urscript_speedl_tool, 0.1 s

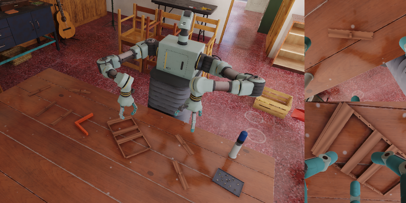R -94 867 914, 1 100 1, 60 0 -80, 60, tips 0 -40 147, 32 18 147, -32 18 147. L 274 790 816, 0 100 0, -89 0 45, 142, tips 0 82 147, 71 -41 147, -71 -41 147. Base. Camera 997, 5 64 77, 100 -8 0

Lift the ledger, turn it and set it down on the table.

speedl(in_tool([-0.026, 0.099, 0.134, -0.02, 0.03, 0.35]), a=5) # right
rq_move(181) # right
set_thumb([0.000, 0.104, -0.020]) # right
set_index([-0.116, -0.072, -0.040]) # right
set_middle([0.116, -0.072, -0.040]) # right
speedl(in_tool([-0.019, -0.173, 0.138, 0.00, 0.00, 0.00]), a=5) # left
rq_move(0) # left
set_thumb([0.000, 0.000, 0.000]) # left
set_index([0.000, 0.000, 0.000]) # left
set_middle([0.000, 0.000, 0.000]) # left
set_base([0.000, 0.000, 0.00])
